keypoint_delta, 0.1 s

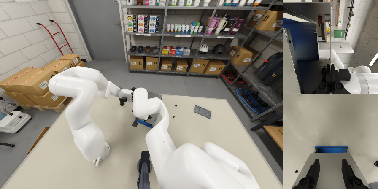R -1 615 345, 2 100 4, -91 0 41, 48. L -28 566 481, 92 -3 -40, -2 -100 2, 0. Camera 1568, 0 73 68, 100 0 0

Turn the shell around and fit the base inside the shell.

R500500500 L501496502500505500500496500
